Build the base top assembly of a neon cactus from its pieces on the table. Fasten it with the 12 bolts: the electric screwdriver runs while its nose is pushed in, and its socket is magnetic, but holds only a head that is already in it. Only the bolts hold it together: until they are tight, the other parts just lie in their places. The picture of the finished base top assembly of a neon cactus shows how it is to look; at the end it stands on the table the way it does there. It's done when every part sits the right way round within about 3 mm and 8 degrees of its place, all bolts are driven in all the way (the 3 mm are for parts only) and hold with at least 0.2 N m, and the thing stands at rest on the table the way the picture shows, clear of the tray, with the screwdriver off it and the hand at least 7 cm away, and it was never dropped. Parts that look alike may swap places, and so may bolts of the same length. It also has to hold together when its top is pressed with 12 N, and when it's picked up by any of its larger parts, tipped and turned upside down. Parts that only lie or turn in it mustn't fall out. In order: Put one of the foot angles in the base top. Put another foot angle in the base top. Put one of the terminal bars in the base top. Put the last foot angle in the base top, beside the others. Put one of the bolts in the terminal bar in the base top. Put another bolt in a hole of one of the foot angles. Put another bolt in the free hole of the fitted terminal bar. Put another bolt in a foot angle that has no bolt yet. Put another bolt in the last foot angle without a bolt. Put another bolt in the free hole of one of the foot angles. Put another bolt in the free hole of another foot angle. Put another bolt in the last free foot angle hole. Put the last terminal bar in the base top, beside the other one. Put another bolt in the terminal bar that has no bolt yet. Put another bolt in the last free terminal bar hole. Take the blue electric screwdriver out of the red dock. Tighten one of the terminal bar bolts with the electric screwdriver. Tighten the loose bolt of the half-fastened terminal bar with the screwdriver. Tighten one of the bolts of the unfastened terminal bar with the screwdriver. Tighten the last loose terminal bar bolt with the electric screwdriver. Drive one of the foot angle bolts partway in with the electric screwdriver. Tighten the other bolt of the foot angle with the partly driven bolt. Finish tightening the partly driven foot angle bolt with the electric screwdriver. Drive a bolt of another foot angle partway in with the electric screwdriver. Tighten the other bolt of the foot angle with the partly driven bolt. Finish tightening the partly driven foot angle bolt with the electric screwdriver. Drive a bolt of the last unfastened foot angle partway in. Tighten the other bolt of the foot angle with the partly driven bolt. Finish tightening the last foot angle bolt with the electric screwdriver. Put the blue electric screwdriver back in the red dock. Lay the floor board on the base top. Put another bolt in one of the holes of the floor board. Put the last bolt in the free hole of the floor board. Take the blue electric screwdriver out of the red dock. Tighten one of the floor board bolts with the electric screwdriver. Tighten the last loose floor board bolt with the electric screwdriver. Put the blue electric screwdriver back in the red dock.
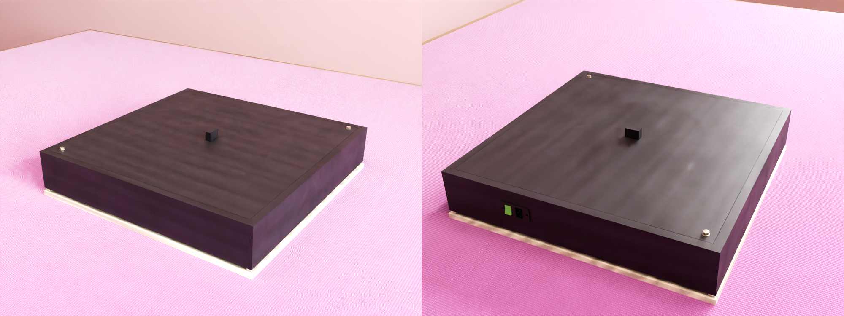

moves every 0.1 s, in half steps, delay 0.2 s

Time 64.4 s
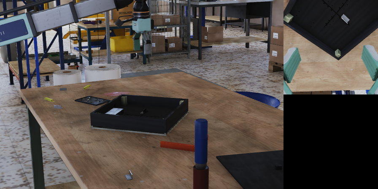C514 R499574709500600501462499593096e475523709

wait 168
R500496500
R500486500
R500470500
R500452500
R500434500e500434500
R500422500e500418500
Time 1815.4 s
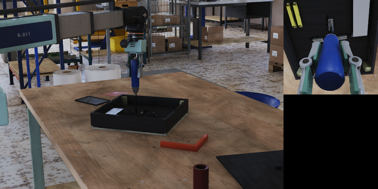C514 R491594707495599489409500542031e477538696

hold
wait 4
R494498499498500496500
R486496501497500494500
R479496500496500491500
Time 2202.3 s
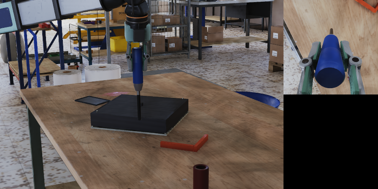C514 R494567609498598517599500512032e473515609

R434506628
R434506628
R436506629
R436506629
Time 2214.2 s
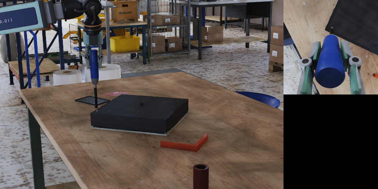C514 R453581695497598518599500512032e430529681

hold
hold
hold
hold
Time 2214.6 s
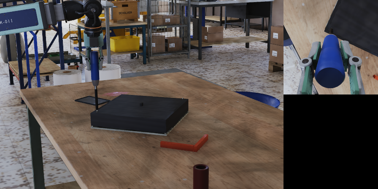C514 R453583696497598518599500512032e430530682

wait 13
R500500500
hold
R500502500
hold
hold
R500500500
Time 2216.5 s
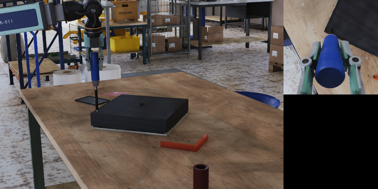C514 R453584696497598518599500512032e430531682

hold
R498502499
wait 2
R500500500
hold
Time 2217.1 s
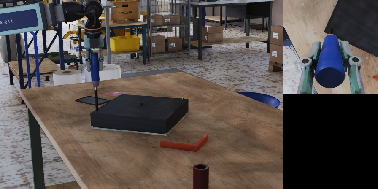C514 R453584696497598518599500512032e430531682

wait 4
R500502500
R500504500
hold
R500506500
hold
hold
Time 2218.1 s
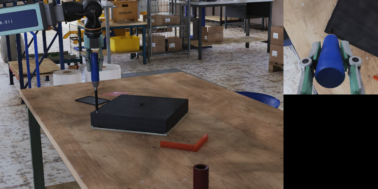C514 R453584696497598518599500512032e430531682

hold
R500506500
hold
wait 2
R500506500
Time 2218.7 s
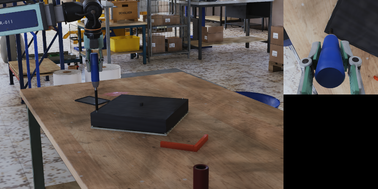C514 R453585696498598518599500512032e430531682

hold
hold
R500504500
R500506500
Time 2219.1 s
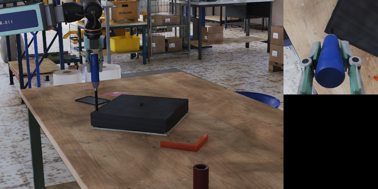C514 R453585696497598518599500512032e430532682

hold
hold
hold
hold
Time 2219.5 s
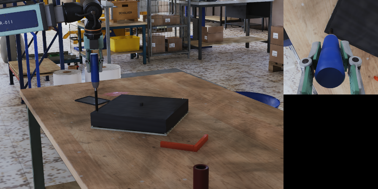C514 R453585696497598518599500512032e430532682

hold
hold
hold
hold
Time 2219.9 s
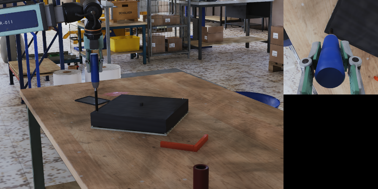C514 R453585696497598518599500512032e430532682

hold
hold
R500506500
hold
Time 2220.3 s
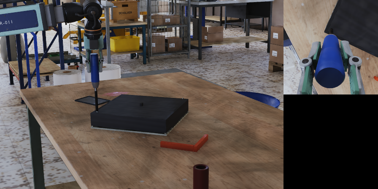C514 R453585696497598518599500512032e430532682

hold
hold
R500506500
hold
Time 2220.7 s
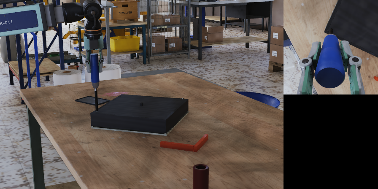C514 R453586696497598518599500512032e430532682

hold
R500506500
hold
hold
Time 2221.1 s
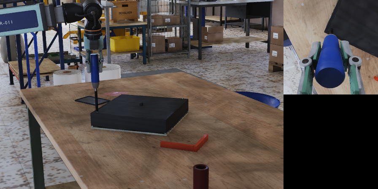C514 R453586696497598518599500512032e430532682

R500506500
hold
hold
hold
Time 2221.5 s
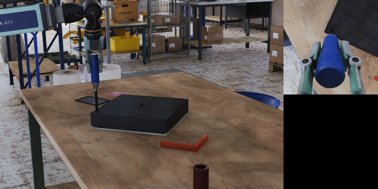C514 R453586696497598518599500512032e430532682

hold
hold
hold
R500506500
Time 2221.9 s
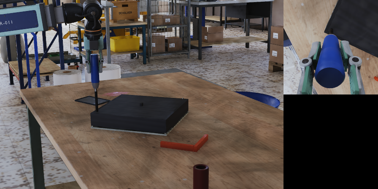C514 R453586696497598518599500512032e430532682

hold
hold
R500506500
hold
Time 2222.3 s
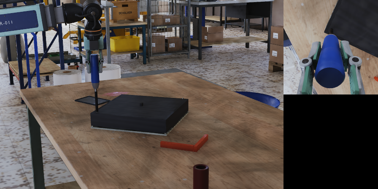C514 R453586696497598518599500512032e430532682

R500506500
hold
R500506500
hold
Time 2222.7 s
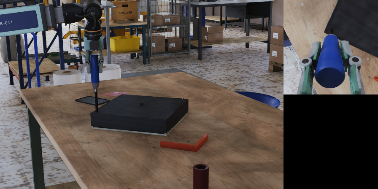C514 R453586696497598518599500512032e430533682

R500506500
hold
hold
hold
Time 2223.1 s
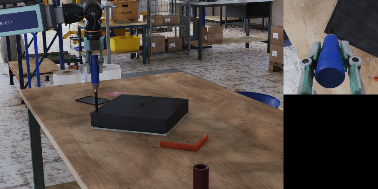C514 R453586696497598518599500512032e430533682

hold
hold
hold
hold
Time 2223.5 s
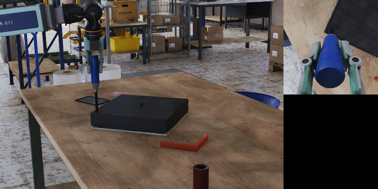C514 R453586696497598518599500512032e430533682

R500506500
hold
hold
R500508500
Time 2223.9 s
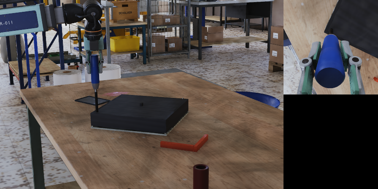C514 R453587696497598518599500513032e430533682

hold
hold
hold
hold
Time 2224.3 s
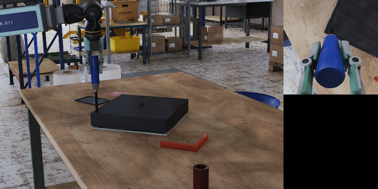C514 R453587696497598518599500512032e430533682

hold
hold
hold
hold
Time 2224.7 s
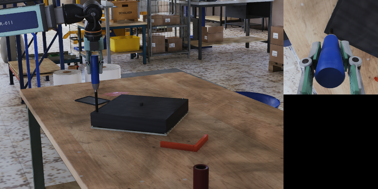C514 R453587696497598518599500512032e430533682

R500508500
hold
hold
R500506500
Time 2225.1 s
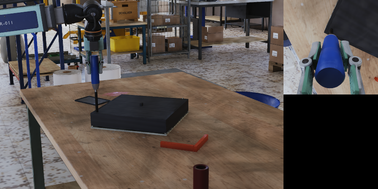C514 R453587696497598518599500512032e430533682

hold
hold
hold
R500508500
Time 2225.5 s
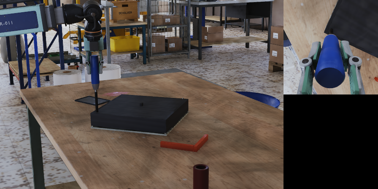C514 R453587696497598518599500512032e430533682

hold
hold
hold
hold
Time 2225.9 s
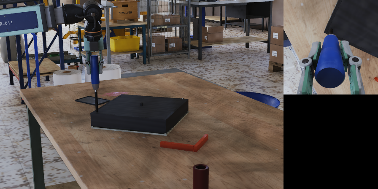C514 R453587696497598518599500512032e430533682

hold
hold
hold
hold
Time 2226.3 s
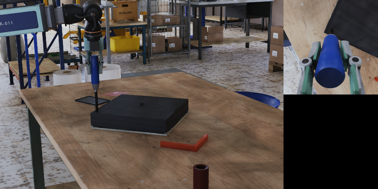C514 R453587696497598518599500512032e430533682

hold
hold
hold
hold
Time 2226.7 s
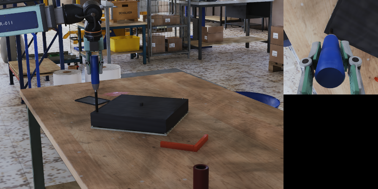C514 R453587696497598518599500512032e430533682

hold
hold
hold
hold
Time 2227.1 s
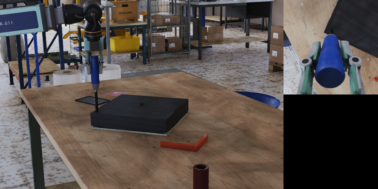C514 R453587696497598518599500512032e430533682

hold
hold
hold
hold
